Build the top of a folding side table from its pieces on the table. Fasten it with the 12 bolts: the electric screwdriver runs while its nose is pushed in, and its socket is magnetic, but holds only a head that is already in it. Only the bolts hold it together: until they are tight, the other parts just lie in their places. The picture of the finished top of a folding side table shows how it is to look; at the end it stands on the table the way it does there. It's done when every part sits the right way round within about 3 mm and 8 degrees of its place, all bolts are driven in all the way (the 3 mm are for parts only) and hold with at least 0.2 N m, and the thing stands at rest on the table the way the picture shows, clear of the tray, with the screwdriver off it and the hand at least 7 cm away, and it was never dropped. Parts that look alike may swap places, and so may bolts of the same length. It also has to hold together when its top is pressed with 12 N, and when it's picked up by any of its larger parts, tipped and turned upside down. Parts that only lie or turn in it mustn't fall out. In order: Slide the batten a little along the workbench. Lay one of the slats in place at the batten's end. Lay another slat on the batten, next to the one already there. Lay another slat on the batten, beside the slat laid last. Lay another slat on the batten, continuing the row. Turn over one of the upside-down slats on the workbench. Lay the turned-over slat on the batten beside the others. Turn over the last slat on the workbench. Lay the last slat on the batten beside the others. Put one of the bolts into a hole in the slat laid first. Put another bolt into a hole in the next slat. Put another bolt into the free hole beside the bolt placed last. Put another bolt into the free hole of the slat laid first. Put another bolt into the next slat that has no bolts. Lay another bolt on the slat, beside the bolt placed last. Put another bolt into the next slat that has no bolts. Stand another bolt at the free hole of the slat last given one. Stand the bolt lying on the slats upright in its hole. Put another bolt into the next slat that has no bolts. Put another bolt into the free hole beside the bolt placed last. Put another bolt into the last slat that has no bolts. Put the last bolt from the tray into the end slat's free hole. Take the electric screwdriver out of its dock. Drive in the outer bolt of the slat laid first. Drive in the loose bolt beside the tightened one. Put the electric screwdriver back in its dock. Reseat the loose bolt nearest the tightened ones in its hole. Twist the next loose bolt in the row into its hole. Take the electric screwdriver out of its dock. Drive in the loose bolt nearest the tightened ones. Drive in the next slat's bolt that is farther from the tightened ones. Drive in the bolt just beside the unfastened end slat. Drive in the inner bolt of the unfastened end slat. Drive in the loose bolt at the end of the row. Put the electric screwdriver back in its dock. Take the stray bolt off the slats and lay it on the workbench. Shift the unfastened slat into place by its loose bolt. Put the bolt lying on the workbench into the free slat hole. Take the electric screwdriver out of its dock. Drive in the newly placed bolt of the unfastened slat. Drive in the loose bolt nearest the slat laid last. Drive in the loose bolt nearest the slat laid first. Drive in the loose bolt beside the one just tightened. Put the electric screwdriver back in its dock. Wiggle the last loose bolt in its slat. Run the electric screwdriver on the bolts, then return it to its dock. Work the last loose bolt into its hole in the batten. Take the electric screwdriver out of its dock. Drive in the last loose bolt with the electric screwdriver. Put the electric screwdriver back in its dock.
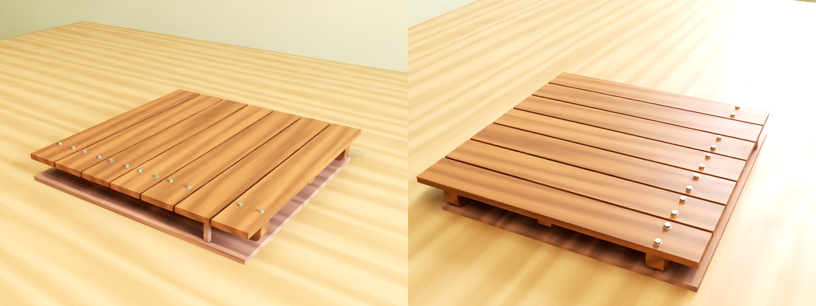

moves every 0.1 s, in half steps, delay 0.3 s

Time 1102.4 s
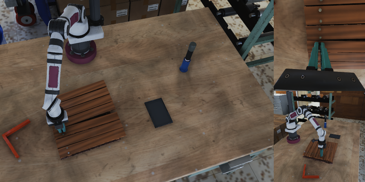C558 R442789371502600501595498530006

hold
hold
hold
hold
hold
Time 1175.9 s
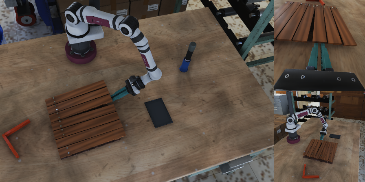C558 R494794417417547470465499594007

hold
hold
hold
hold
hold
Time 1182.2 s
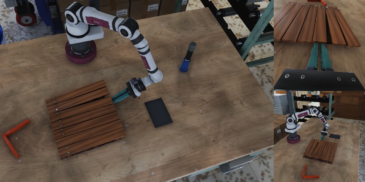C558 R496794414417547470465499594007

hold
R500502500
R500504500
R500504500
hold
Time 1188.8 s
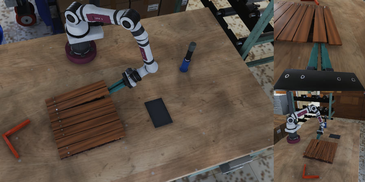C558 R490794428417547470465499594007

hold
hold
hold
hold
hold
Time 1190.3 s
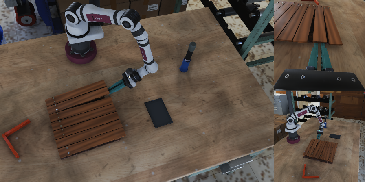C558 R490794427417547470465499594007

R501500494
R503500493
R503500493
R501500494
R501500494
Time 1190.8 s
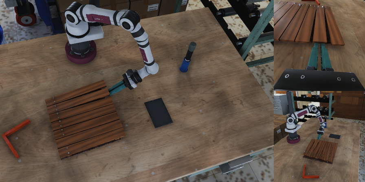C558 R491794425417547470465499594007

R501500496
hold
hold
hold
hold
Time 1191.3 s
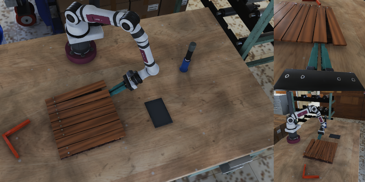C558 R491794424417547470465499594007

hold
hold
hold
hold
hold
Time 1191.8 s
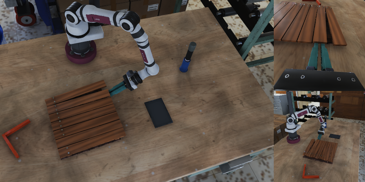C558 R491794424417547470465499594007

hold
hold
hold
hold
hold
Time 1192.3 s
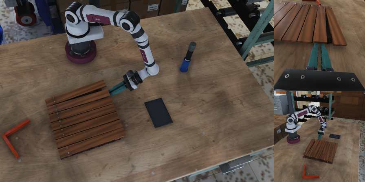C558 R491794424417547470465499594007

hold
hold
hold
hold
hold
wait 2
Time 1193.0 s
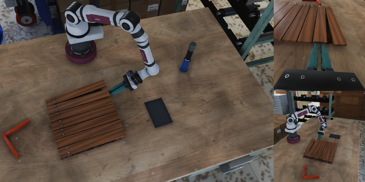C558 R491794424417547470465499594007

hold
hold
hold
hold
hold
hold
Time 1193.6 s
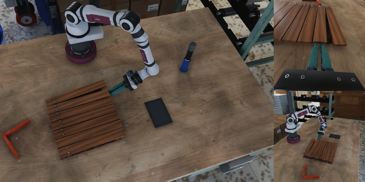C558 R491794424417547470465499594007

hold
hold
hold
hold
hold
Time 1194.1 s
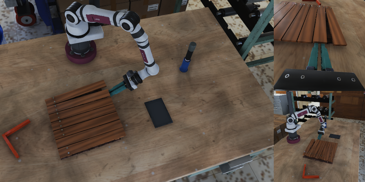C558 R491794424417547470465499594007

R500502500
hold
R500502500
R500504500
hold
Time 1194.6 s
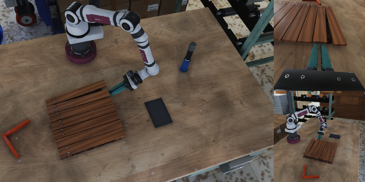C558 R491794424417547470465499594007

R500502500
R500504500
R500504500
R500504500
hold
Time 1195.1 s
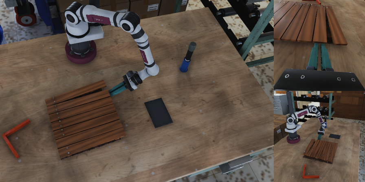C558 R491795424417547470465499594007

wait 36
R500500502
R503500506
R504500513
R502502524
R496502533
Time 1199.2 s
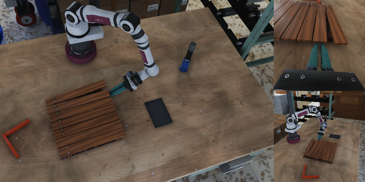C558 R491796425417547470465499594007

R491500538
R487500539
R485500539
R484500535
R484498525
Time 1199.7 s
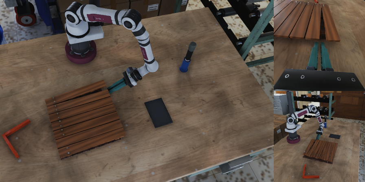C558 R490796432417547469465499594007

R484498513
R489498504
R494498499
R496496499
R498494500
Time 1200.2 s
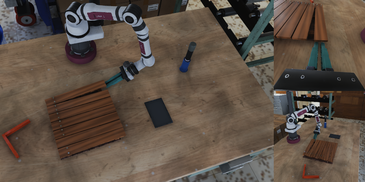C558 R486796439417547469465499594007

hold
R500496500
R500496500
R500496500
R500496500
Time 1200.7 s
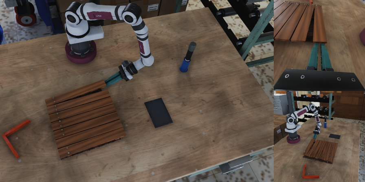C558 R486795439417547469465499594007

hold
hold
hold
hold
hold
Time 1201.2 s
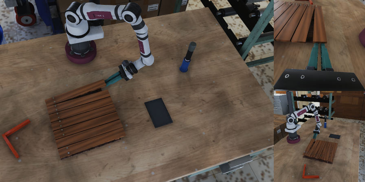C558 R486794439417547469465499594007

hold
hold
hold
hold
hold
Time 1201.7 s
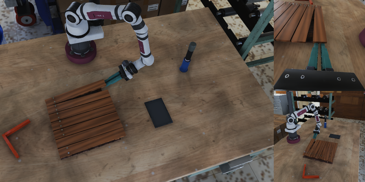C558 R486794439417547469465499594007

hold
hold
hold
hold
hold
R502500498
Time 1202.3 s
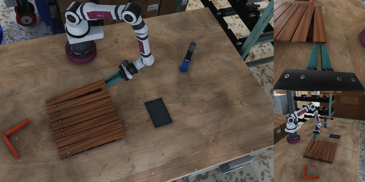C558 R486794439417547469465499594007

R503500493
R503500493
R501500494
R503500493
R503500491
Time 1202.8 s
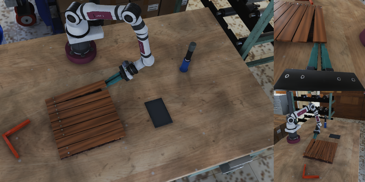C558 R486794438417547470465499594007

R503502491
R503502493
R503500493
R503500493
R503500493
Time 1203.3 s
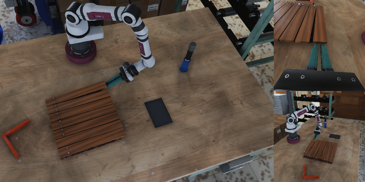C558 R487794436417547470465499594007

R501500496
hold
R500500498
hold
hold
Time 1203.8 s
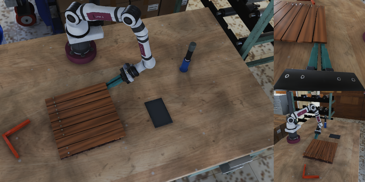C558 R487794435417547470465499594007

hold
hold
hold
hold
hold
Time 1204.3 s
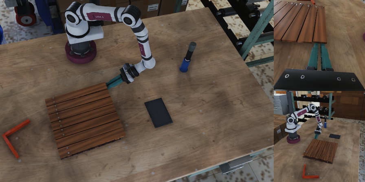C558 R487794435417547470465499594007

hold
hold
hold
hold
hold
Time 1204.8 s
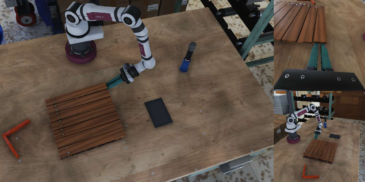C558 R487794435417547469465499594007

hold
hold
hold
hold
hold
hold
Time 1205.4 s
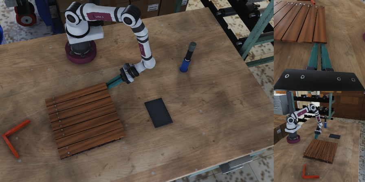C558 R487794435417547469465499594007

hold
hold
hold
hold
hold
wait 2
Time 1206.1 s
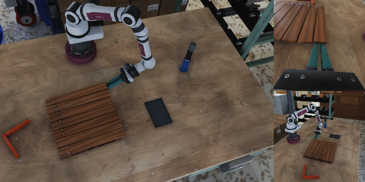C558 R487794435417547469465499594007

hold
hold
hold
hold
hold
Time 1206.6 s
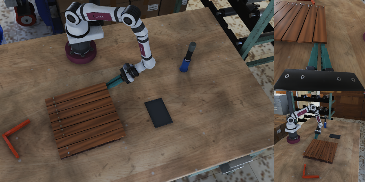C558 R487794435417547469465499594007

R500502500
hold
R500502500
R500502500
R500502500
R500504500
hold
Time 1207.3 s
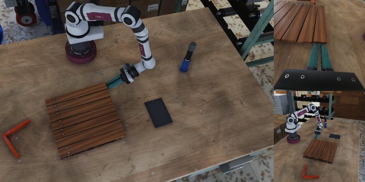C558 R487795435417547469465499594007

R500504502
R500504502
R500504500
hold
R500502500
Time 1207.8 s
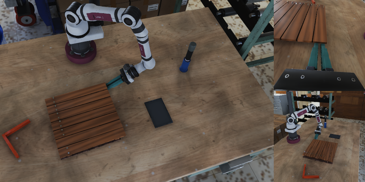C558 R487796435417547469465499594007

hold
hold
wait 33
R502500502
R507500503
R513500504
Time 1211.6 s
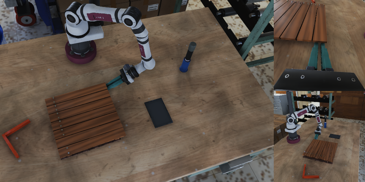C558 R487796435417547469465499594007

R517500505500500500504
R519494507
R524488508500500500511
R528482511
R528476511
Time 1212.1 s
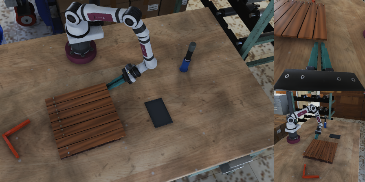C558 R491796436417547469465499594011

R524476510
R516482507
R509490503
R502496500500500500505
R500500500
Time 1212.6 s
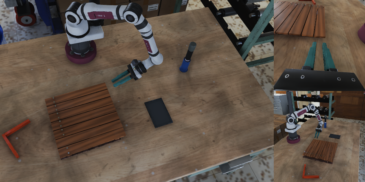C558 R497790439417547469465499594018

hold
R500500500500500500497
hold
hold
hold
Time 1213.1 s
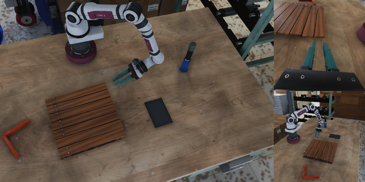C558 R498790439417547470465499594020

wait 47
R500498500
R500492500
R498482500
R492472503500498502504
R483458507501496506500
R474446511503494508500
R466436514504488509500
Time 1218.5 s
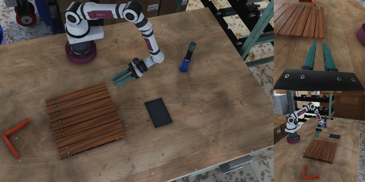C558 R497787439417547469465499594020

R458426518504482513507
R462424517505474515500
R470426514507466515508
R491432508507458515500
R515440503505450515509
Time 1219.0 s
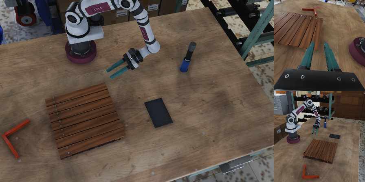C558 R489770442418542460453493588031

R541452503504446513500
R564464503504446509507
R582474505501448508500
R596482513501452506505
R604488522500454502500
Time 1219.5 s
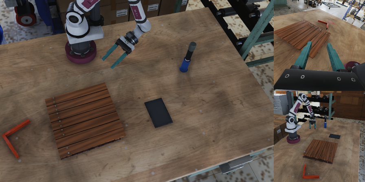C558 R492755444439537430421482559055

R609492527500458500503
R610496533498462498500
R606498538497464496500
R605500540499466496500
R604502544499468496500
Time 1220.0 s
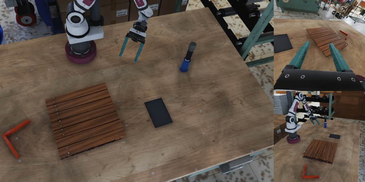C558 R519750450472535411405479522064

R600502549499470494500
R599502551499472492500
R595504556499474492500
R594506560499476492500
R592510561498476490500
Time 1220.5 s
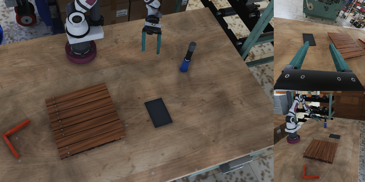C558 R546751462500534406402483494064

R591514563500478490500
R588518559500480488500
R585524554502484487500
R578528541502486487500
R565528523502488489500
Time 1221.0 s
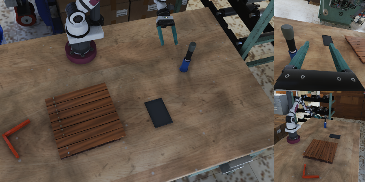C558 R571753479521532408404490475064

R548524508503492491500
R536520496501494494500
R522516488
R512510486
R504504491
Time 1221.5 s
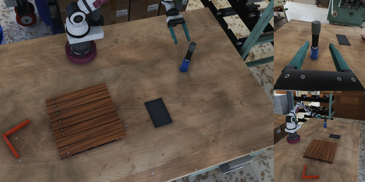C558 R588759486531531410406498467064

hold
hold
hold
hold
hold
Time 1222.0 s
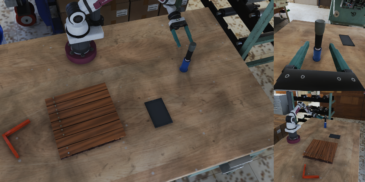C558 R590761484533531411406499465064

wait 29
R502500498500500500496
R504502491
R507506484500500500488
R513510471
R519514460
R520516456
R519516458
R514512465
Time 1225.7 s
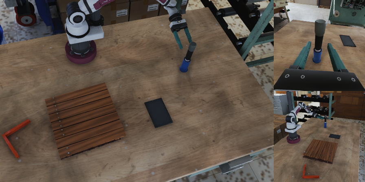C558 R592763479533531411406499466052

R511510472502498500503
R509506480
R506504489500500500500
R503502493500500500495
hold
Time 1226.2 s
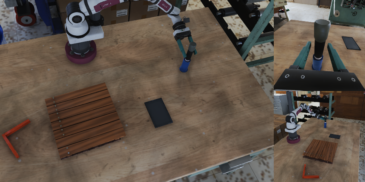C558 R597766469533531411406500465055

hold
R500500502500500500460
R500500502500500500460
R500500500500500500464
hold
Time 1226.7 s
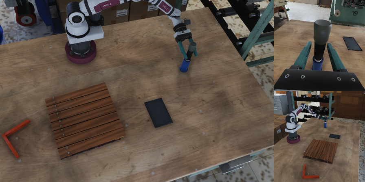C558 R597767468533531411406500465043

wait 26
R500496500
R500488500
R502474500
R500464500
R500452500
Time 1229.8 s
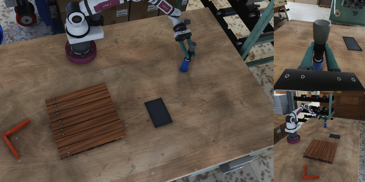C558 R597766468533531411406500465030

R500440502
R500434500
R500432498
R499434492498502498500
R495440485498504498500
